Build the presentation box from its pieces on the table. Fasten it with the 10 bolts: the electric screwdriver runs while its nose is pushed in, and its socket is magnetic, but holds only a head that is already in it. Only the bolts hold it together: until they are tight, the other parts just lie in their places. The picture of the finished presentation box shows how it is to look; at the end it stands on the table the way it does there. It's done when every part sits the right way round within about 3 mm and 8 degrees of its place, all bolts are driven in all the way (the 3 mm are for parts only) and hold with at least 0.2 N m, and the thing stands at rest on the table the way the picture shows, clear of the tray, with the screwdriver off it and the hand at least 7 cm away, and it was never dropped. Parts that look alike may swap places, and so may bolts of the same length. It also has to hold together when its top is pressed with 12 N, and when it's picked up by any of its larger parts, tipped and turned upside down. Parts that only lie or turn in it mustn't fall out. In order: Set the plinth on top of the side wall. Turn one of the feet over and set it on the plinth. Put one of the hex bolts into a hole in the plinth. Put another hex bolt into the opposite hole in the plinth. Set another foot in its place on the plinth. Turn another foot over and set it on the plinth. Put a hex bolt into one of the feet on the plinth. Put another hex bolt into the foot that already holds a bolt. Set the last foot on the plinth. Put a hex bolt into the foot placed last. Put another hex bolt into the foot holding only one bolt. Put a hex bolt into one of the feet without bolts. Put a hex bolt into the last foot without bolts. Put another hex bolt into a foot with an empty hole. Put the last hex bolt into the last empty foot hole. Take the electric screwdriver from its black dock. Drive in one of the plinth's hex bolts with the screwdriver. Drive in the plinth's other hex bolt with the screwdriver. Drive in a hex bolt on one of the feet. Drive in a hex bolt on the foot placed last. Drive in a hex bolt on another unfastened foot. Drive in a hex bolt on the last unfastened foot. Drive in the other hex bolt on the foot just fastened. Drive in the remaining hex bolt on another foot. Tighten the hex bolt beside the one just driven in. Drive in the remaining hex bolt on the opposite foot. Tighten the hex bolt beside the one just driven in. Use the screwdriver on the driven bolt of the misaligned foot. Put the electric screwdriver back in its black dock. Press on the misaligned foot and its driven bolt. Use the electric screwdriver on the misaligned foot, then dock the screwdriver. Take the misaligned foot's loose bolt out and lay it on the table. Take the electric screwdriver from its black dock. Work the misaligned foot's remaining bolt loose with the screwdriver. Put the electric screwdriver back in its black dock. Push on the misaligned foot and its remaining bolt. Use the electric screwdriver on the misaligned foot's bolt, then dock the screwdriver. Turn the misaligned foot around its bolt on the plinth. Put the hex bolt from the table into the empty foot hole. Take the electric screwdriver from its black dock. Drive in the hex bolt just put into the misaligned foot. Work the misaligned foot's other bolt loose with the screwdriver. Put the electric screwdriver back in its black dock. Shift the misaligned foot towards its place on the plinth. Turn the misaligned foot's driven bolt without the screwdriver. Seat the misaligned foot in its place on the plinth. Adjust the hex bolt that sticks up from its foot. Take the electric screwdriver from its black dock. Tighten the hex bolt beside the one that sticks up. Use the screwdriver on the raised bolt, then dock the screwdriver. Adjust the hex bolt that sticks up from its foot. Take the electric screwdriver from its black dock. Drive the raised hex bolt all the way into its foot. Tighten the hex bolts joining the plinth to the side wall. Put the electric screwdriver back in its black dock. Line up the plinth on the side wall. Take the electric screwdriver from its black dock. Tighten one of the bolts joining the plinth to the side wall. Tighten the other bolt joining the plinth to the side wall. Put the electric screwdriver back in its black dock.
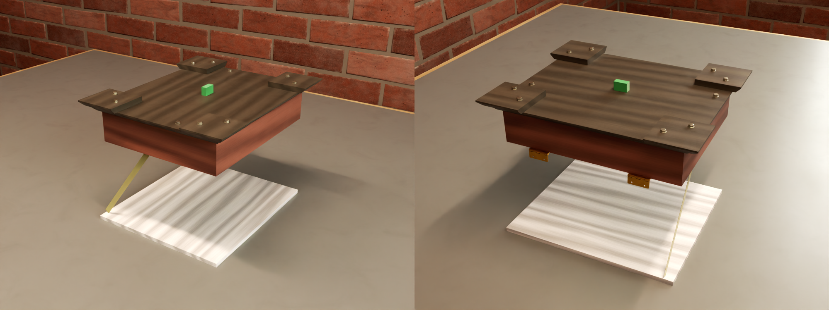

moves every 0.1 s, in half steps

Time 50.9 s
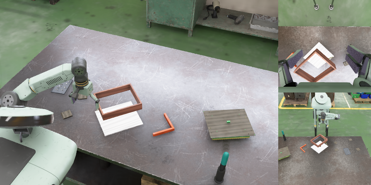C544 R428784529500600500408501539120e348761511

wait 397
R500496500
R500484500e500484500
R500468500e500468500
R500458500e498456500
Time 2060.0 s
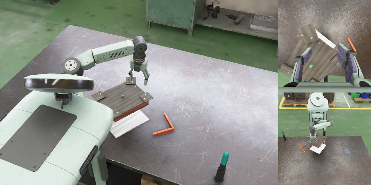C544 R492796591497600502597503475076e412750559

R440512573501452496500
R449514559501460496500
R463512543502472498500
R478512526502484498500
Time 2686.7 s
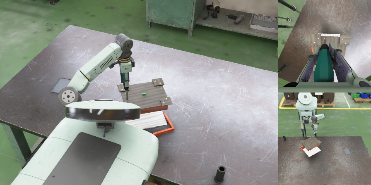C544 R477774560500600500475501597027e418747502

hold
hold
hold
hold
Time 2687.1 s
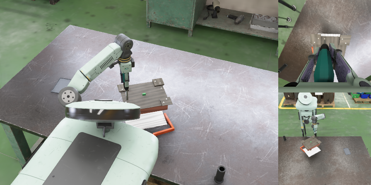C544 R477774560500600500475501597027e418747502

hold
hold
hold
hold
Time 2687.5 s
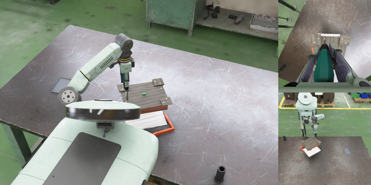C544 R477774560500600500475501597027e418747502

hold
hold
hold
hold
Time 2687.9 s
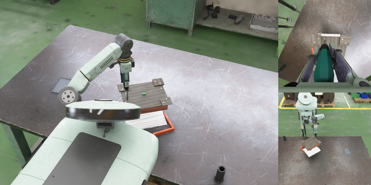C544 R477774560500600500475501597027e418747502

hold
hold
hold
hold
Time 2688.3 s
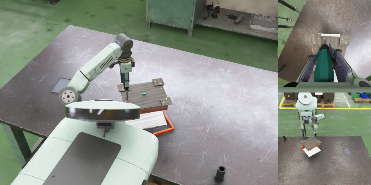C544 R477774560500600500475501597027e418747502

hold
hold
hold
hold
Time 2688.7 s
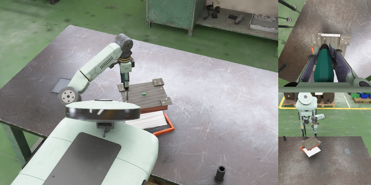C544 R477774560500600500475501597027e418747502

hold
hold
hold
hold
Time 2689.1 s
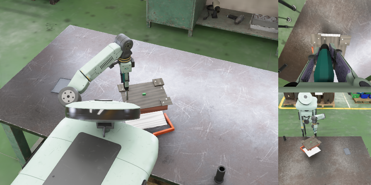C544 R477774560500600500475501597027e418747502

R500498500500498500500
R498500500498488500500
R496504501498478502500
R494508501498480502500
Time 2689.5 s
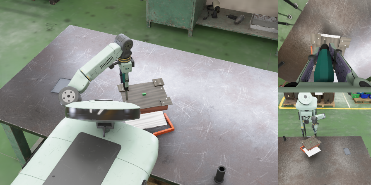C544 R477774560499600499466501594027e418747502

R492510499
R494508499
R496508499
R498506498
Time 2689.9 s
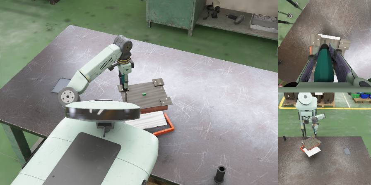C544 R476777560499600498464501593027e417747501

R498504498
R500502500
R500502500
R500502500
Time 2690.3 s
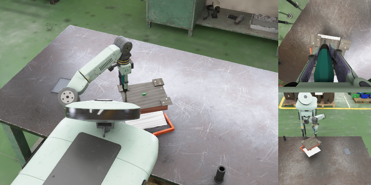C544 R476777560499600498464501593027e417747501

R500504500
hold
R500504500
R500506500
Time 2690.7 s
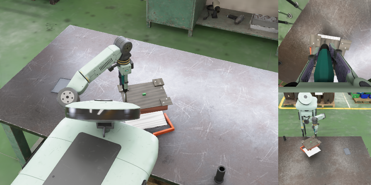C544 R476777560499600498464501593027e417747501

hold
hold
R500504502
hold
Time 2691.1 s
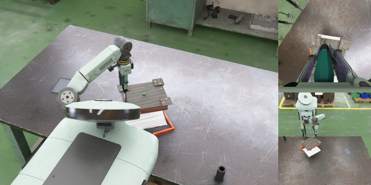C544 R476777560499600498464501593027e417748501

hold
hold
hold
hold
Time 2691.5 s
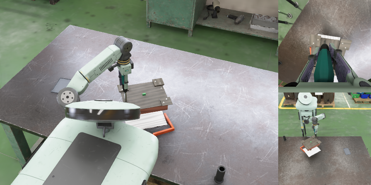C544 R476777560499600498464501593027e417748501

hold
hold
hold
hold
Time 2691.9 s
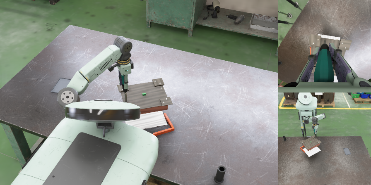C544 R476777560499600498464501593027e417748501

hold
hold
R500508500
R500514500
